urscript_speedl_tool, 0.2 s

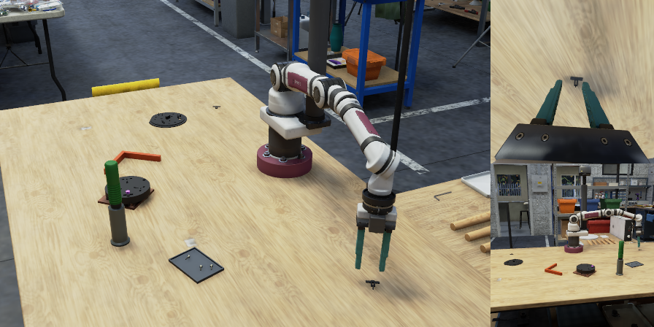R 272 798 1080, -4 99 -9, 99 3 -15, 40. Camera 1605, 0 45 89, 100 1 0

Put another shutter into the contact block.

speedl(in_tool([-0.008, 0.026, 0.029, -0.03, -0.01, -0.01]), a=5)
rq_move(127)
